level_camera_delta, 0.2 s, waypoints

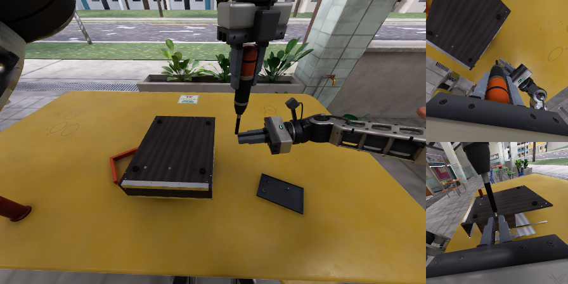R 87 293 308, -98 21 5, 5 0 100, 10. L 67 124 311, 0 100 0, 92 -1 38, 34. Base. Head 0 45. Camera 483, 0 71 71, 100 0 0

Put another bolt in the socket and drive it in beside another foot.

R530510490497504479501 L490480490500498500490 B500500500 E501500
